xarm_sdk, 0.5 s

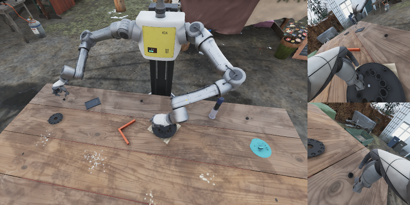R 413 -750 36, 15 -4 -99, 33 -94 9, 18, tips 16 27 122, 17 75 124, 7 47 80, -11 44 71. L 568 60 54, -12 -9 -99, -1 100 -9, 18, tips 16 -26 122, 17 -75 124, 7 -47 80, -10 -43 71. Base. Camera 1037 129 870, -62 -12 -78, -17 99 -2
right.set_servo_cartesian([413.4, -749.7, 35.9, 174.8, -7.0, 20.1])
right.set_gripper_position(148)
right.move_thumb(15.7, 26.5, 122.1)
right.move_index(17.4, 74.6, 123.8)
right.move_middle(6.6, 46.9, 80.0)
right.move_ring(-10.7, 43.6, 71.3)
left.set_servo_cartesian([567.6, 59.6, 54.0, -175.0, -7.0, 179.8])
left.set_gripper_position(151)
left.move_thumb(15.7, -26.5, 122.1)
left.move_index(17.2, -75.2, 123.8)
left.move_middle(6.8, -47.1, 80.1)
left.move_ring(-10.5, -43.2, 71.2)
base.move(0.0, 0.0, 0.0)

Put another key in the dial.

right.set_servo_cartesian([425.1, -744.3, 21.5, 174.8, -7.1, 20.1])
right.set_gripper_position(144)
right.move_thumb(15.5, 26.5, 122.1)
right.move_index(16.9, 74.2, 123.7)
right.move_middle(6.8, 47.0, 79.7)
right.move_ring(-10.6, 43.7, 70.9)
left.set_servo_cartesian([567.8, 59.7, 54.1, -175.0, -7.0, 179.8])
left.set_gripper_position(152)
left.move_thumb(15.9, -26.6, 122.2)
left.move_index(17.0, -75.2, 123.7)
left.move_middle(6.9, -46.9, 79.5)
left.move_ring(-10.5, -43.2, 71.4)
